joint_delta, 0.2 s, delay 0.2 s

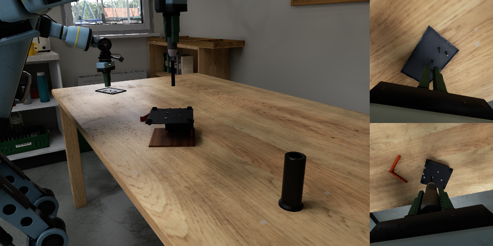R joints 128 47 -90 103 -78 99 56, 488 -238 307, 0 0 -100, 0 -100 0, 35. L joints 93 67 -88 72 -93 71 -40, 496 550 41, 0 0 -100, -71 -71 0, 10. Torso joints 431. Base. Camera 50 -1098 356, 46 83 -31, 87 -49 -2

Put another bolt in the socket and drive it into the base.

R501500500500501501500465 L499499515482500513070501
